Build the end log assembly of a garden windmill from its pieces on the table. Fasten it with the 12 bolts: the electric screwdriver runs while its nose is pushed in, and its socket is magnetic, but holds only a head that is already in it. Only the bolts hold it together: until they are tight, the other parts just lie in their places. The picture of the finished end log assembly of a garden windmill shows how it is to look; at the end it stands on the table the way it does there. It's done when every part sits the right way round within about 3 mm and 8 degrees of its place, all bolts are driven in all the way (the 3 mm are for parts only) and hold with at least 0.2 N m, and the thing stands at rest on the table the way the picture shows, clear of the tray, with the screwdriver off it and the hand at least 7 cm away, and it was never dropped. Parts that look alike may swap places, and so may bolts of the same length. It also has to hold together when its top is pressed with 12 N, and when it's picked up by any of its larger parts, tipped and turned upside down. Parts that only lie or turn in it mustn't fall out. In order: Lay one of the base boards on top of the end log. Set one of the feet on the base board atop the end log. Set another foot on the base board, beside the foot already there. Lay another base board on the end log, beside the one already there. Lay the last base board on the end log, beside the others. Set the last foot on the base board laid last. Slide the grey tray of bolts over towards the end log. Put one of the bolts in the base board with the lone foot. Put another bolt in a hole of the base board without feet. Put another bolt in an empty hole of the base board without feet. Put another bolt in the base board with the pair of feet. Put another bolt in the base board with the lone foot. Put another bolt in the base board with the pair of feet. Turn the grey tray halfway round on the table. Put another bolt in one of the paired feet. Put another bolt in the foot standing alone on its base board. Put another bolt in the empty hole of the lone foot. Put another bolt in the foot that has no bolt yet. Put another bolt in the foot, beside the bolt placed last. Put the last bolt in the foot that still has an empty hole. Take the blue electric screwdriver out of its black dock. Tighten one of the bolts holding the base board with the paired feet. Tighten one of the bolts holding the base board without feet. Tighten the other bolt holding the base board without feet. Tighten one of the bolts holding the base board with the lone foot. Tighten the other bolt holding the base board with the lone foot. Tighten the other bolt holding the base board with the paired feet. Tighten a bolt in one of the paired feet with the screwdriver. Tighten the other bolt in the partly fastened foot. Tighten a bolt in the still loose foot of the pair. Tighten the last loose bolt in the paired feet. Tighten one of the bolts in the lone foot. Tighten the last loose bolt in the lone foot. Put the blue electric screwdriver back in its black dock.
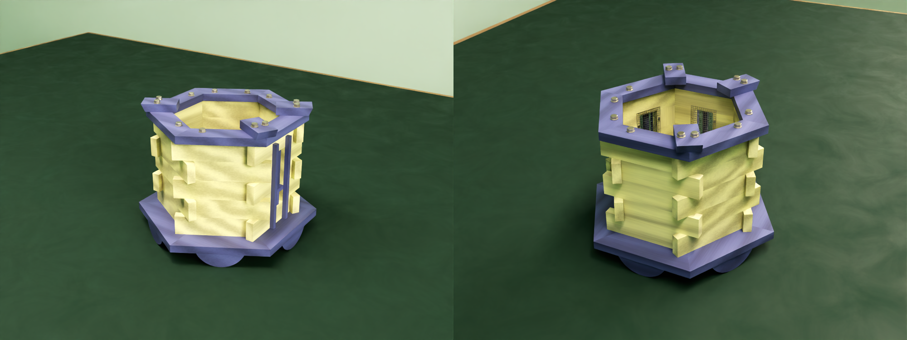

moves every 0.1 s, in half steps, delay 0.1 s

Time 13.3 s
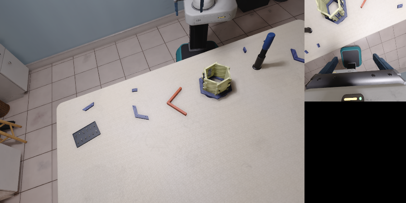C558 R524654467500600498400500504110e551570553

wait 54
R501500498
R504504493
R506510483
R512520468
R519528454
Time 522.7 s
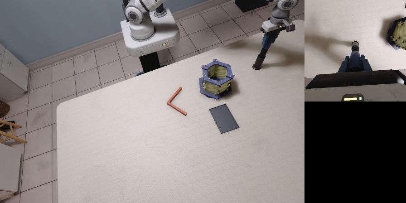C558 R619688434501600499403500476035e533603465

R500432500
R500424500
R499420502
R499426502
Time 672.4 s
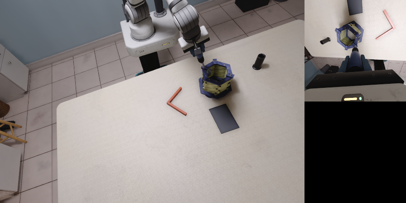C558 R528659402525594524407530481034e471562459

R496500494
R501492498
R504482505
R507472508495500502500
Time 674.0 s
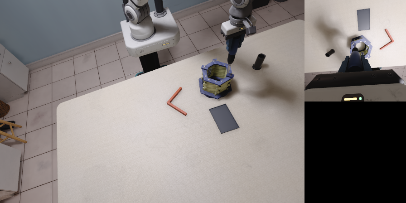C558 R566653397503600496403502476034e495572457

R510498498497500501500
hold
hold
hold
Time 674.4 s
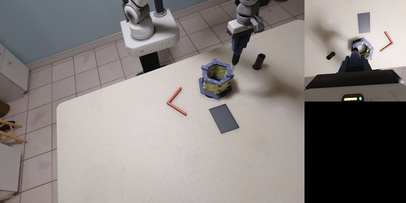C558 R568653396502600495403500476034e497573457

hold
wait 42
R496500503
R495504504
R496504503
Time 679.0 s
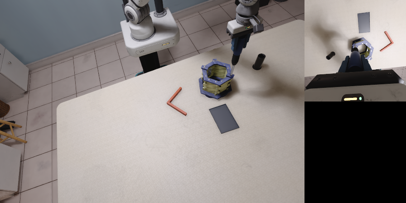C558 R568654397502600495403500476034e496572457

R499502502
R500504500
R500504500
R500502500
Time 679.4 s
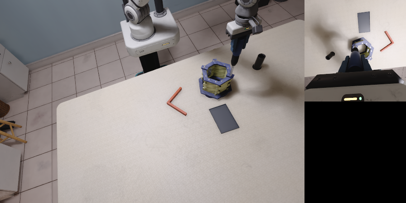C558 R568655397502600495403500476034e496573457

R500502500
R500504500
R500506500
hold
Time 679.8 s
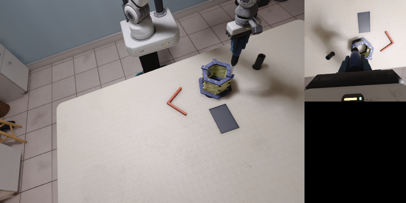C558 R568655397502600495403500476034e496573457

hold
hold
hold
hold
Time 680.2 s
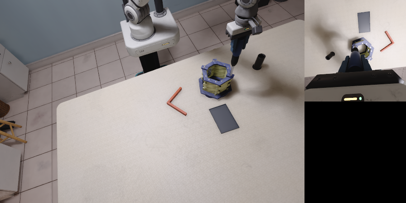C558 R568655397502600495403500476034e496573457

hold
hold
hold
R500506500
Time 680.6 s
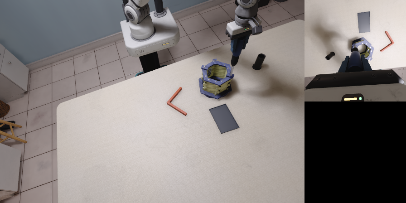C558 R568655397502600495403500476034e496573457

R500508500
R500510500
hold
hold
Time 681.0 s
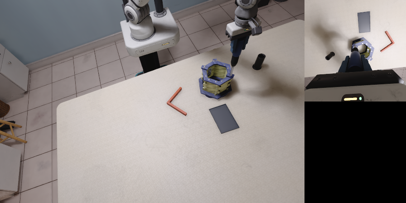C558 R568656397502600495403500476034e497573457

hold
hold
hold
hold
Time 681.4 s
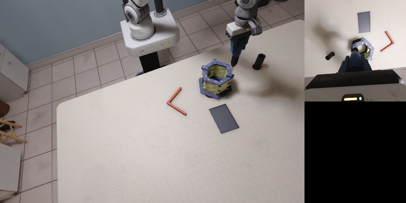C558 R568656397502600495403500476034e497573457

hold
hold
hold
hold
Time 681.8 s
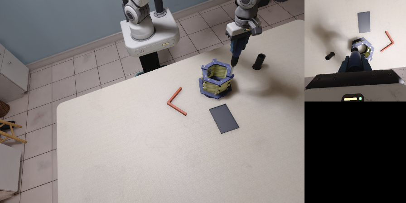C558 R568656397502600495403500476034e497573457

hold
hold
hold
hold
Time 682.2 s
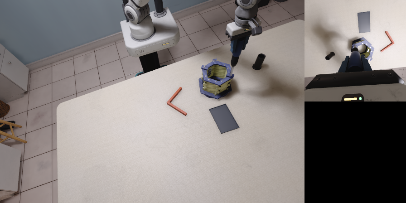C558 R568656397502600495403500476034e497573457

hold
hold
hold
hold
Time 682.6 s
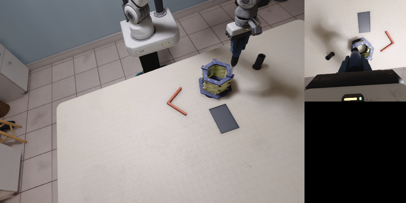C558 R568656397502600495403500476034e497573457

hold
hold
hold
R500508500
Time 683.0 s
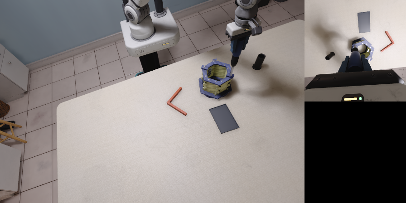C558 R568656397502600495403500476034e497573457

hold
R500508500
R500508500
R500510500
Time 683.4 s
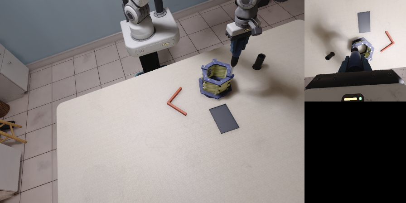C558 R568657397502600495403500476034e497573457

hold
R500510500
R500510500
R500510500
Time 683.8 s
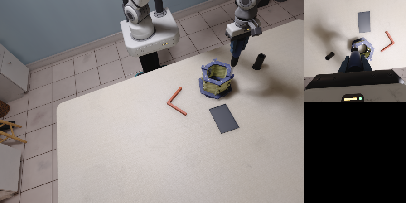C558 R568657397502600494403500476034e497573457

R500510500
R500512500
hold
R500512500
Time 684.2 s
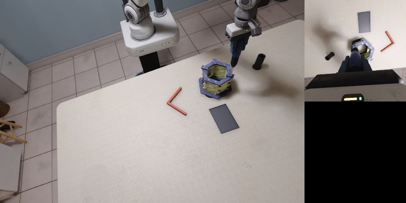C558 R568657397502600494403501476034e497573457

R500514500
hold
hold
R501516498501500503500
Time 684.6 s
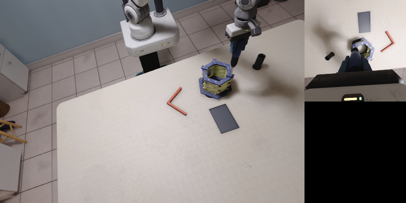C558 R568657397502600494403501476034e497573457

hold
R500516500
hold
hold
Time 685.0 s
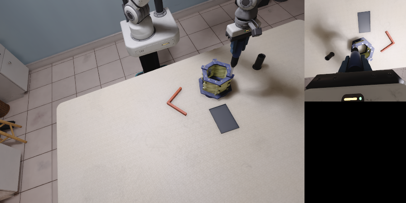C558 R568658397502600494403500476034e497573457

R498516499
hold
hold
R500516500
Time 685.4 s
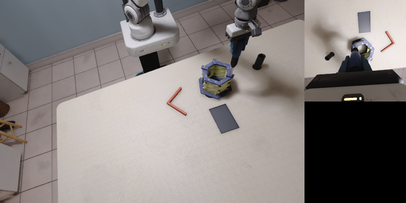C558 R568658397502600494403500476034e497573457

hold
hold
hold
hold
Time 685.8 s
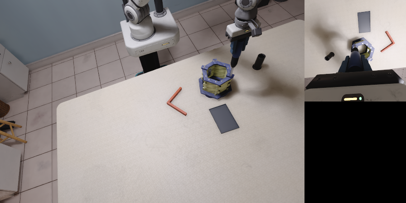C558 R568658397502600494403500476034e497573457

hold
hold
hold
hold
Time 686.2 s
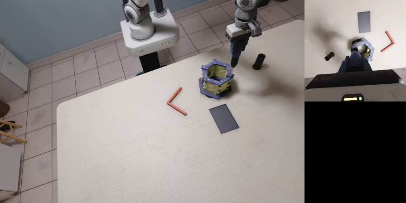C558 R568658397502600494403500476034e497573457

hold
hold
hold
hold
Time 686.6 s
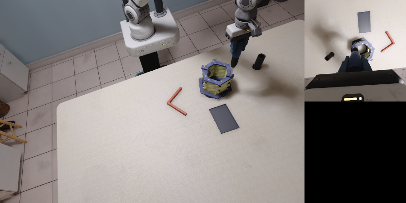C558 R568658397502600494403500476034e497573457

hold
hold
hold
hold
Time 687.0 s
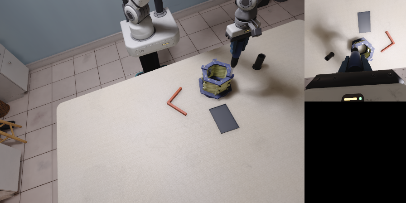C558 R568658397502600494403500476034e497573457

R498510499502500501500
R497500496503500499500
R497492492504500497500
R497494489505500498500
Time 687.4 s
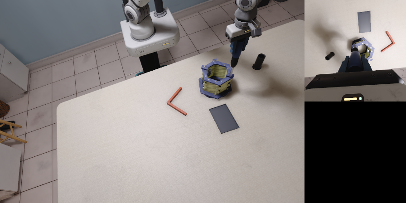C558 R568657396502600496403501476034e497573456

R497498489505500498500
R494498486506500496500
R493498483509500496500
R493500478512502495500
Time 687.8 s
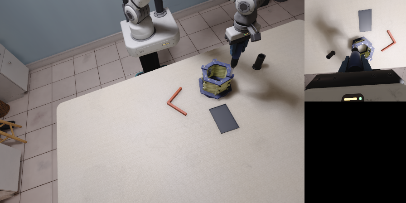C558 R567657393505600503403505476034e497575452

R491500478512502495500
R490500475514500494500
R490502475514500494500
R492502476514500494500
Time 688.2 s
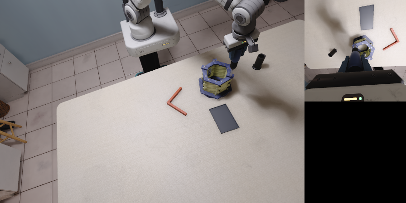C558 R565658388509598515403512478034e497579446

R491504478514500494500
R490504479514500494500
R492506480514500494500
R493504483512500495500
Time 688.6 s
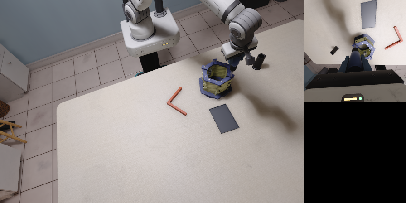C558 R563659383514596526404519479034e497584439

R494504486511500497500
R494504486509500496500
R495502488508500497500
R496496494505498498500
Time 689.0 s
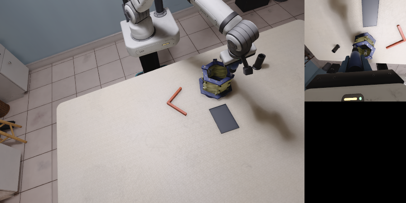C558 R562660380516593533405523481034e497588434

R499488502
R502478510497500501500
R505474516492500503500
R508476524487500504500
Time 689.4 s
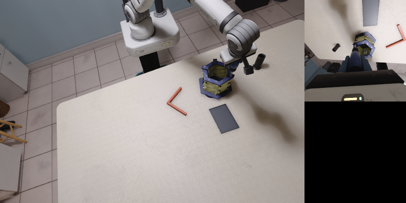C558 R562657381515594531405522480034e496586436

R509482530483500507500
R513484536480500508500
R516486542478500509500
R517488545475500510500
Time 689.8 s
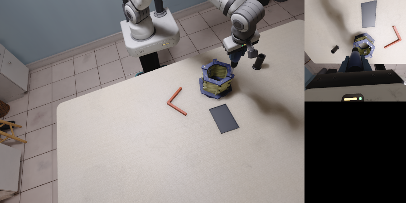C558 R565654389510598517404513477034e496579446

R517490545473500509500
R515494541476500508500
R512496533480500508500
R508498520486500506500
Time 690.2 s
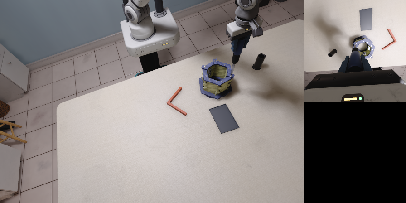C558 R569653397503600499403503476034e496573457

R506498510492500503500
hold
hold
hold
hold
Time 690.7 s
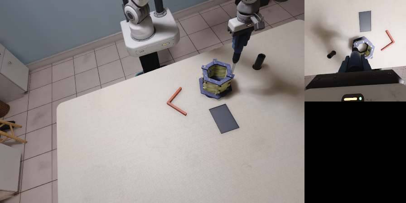C558 R570653399502600495403501476034e497572458

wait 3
R499498502499500502500
hold
hold
R500496500
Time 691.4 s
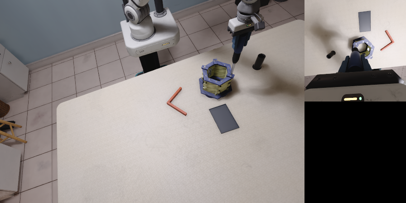C558 R569653399501600495403500476034e497572458

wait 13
R502502501
R502504501
R502506501
R500504500
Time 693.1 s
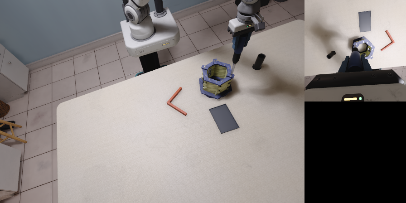C558 R570654399501600495403500476034e497573458

R499502502
R499502502
R500502500
R500502500
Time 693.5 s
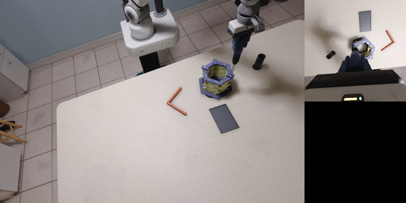C558 R570656399501600495403500476034e498573458

R500502500
R500504500
hold
hold
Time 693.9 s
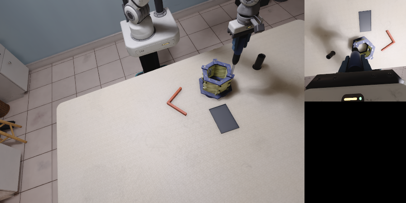C558 R570656399501600495403500476034e498573458

R500504500
hold
hold
hold
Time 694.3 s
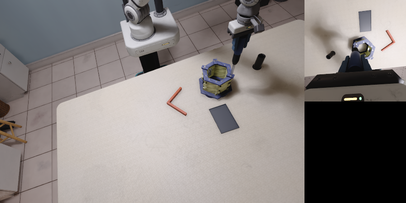C558 R570656399501600495403500476034e498573458

hold
hold
hold
hold
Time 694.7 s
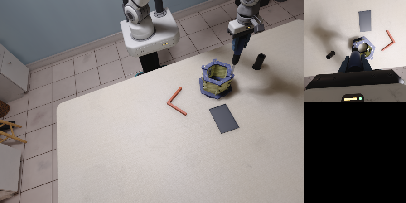C558 R570656399501600495403500476034e498573458

hold
hold
hold
hold
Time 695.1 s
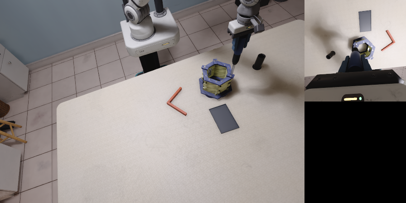C558 R570656399501600495403500476034e498573458

hold
hold
hold
hold
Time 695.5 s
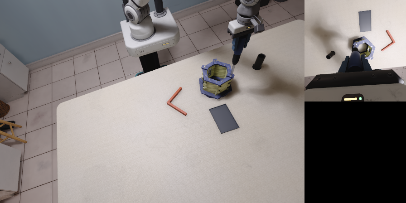C558 R570656399501600495403500476034e498573458

R500506500
R500508500
R500510500
hold
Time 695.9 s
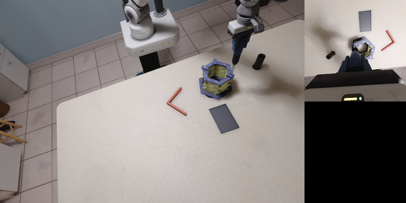C558 R570656399501600495403500476034e498573458

hold
hold
R501508498
hold
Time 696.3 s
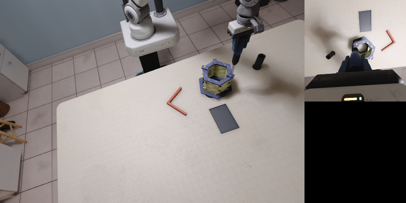C558 R570656399501600495403500476034e498573458

R500508500
hold
hold
hold
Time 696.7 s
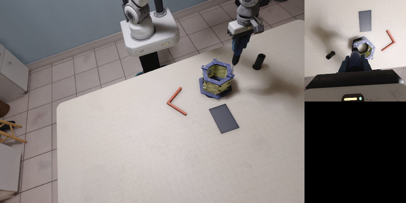C558 R570657399501600495403500476034e498573458

R501508498
hold
R500508500
R500508500
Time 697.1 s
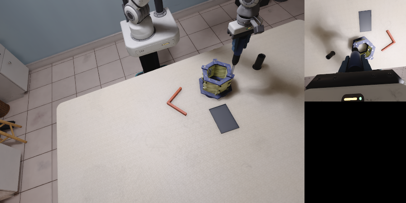C558 R570657399501600495403500476034e498573457

R500510500
hold
R501510498
hold
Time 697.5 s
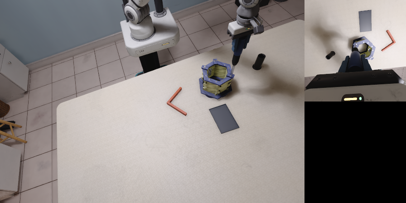C558 R570657399501600495403500476034e498573457

R500510500
R500512500
hold
hold
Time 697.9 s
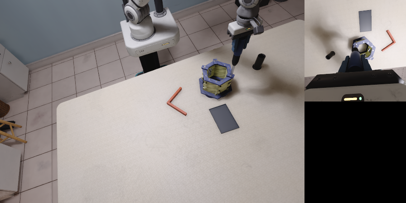C558 R570657399501600495403500476034e498573457

R500512500
R500514500
hold
hold
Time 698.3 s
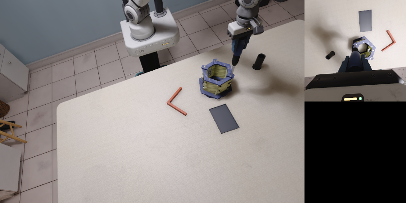C558 R570658399501600495403500476034e498573457

R501516498
hold
R500516500
hold
